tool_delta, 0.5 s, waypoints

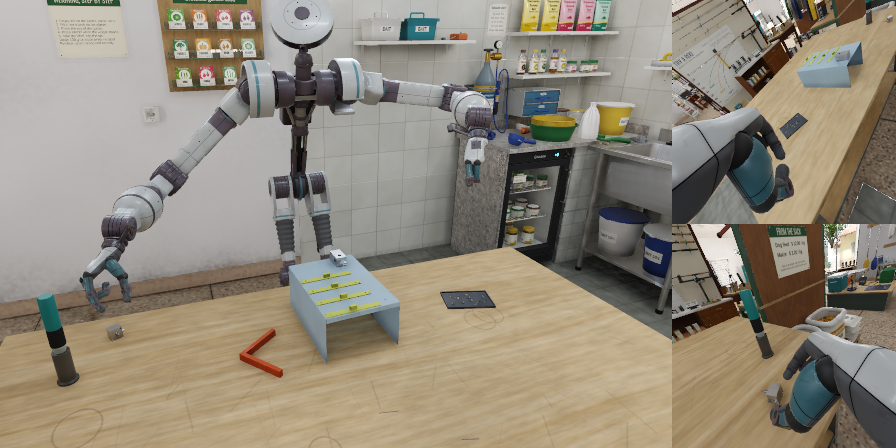R -638 670 1114, 50 73 -47, -67 -1 -74, 31, tips 21 23 153, 21 94 155, 9 55 88. L 476 477 1571, 0 100 0, 18 0 98, 1, tips 24 -43 133, 27 -74 135, 9 -54 92. Base. Camera 752, 0 37 93, 100 1 0

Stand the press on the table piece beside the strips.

R480519515495503510501t500499500i499500499m500500504 L500500501500500499501t500500500i499500500m500500500 B501500500
